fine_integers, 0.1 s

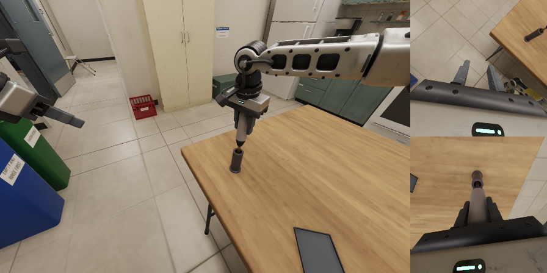R 524 -114 207, 9 -9 -99, 71 71 0, 35. L 429 336 290, 50 -29 -82, -50 -87 0, 40. Base. Camera 126 2 485, 78 2 -62, 2 -100 0
52436,-11436,20685,11539,27913,-742,3541,42903,33590,29027,27579,-7338,8694,4036,0,0,0

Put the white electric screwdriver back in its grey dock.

52426,-11445,18780,11539,27919,-752,2575,42876,33593,29041,27577,-7339,8701,4036,6,2,2
